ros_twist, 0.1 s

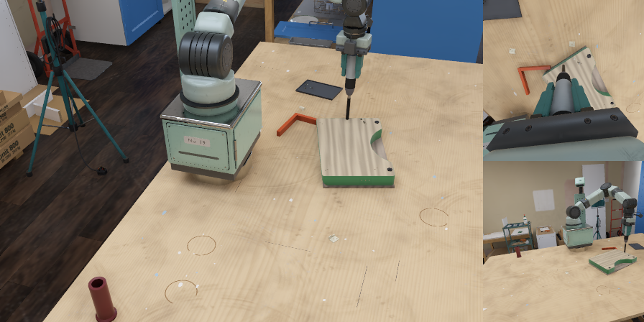R 329 304 970, 0 -2 -100, 99 -10 0, 31. Camera 557 -1236 1749, -30 76 -58, 94 34 -5

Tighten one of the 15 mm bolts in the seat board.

twist: {linear: {x: 0.000, y: 0.000, z: 0.000}, angular: {x: 0.00, y: 0.00, z: 0.00}}
gripper: {position: 0.000}
